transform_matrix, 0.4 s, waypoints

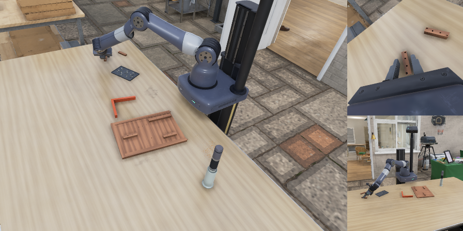R 378 -625 786, -33 -63 -71, -89 45 1, 33. Base. Camera 844 817 1641, -44 -59 -68, -84 54 8
matrix: -0.315 -0.891 -0.327 0.378 -0.632 0.454 -0.628 -0.625 0.708 0.009 -0.706 0.786; gripper: 0.033
base: 0.000 0.000 0.000

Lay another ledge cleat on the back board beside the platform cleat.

matrix: -0.320 -0.891 -0.322 0.379 -0.630 0.454 -0.630 -0.626 0.707 0.002 -0.707 0.779; gripper: 0.000
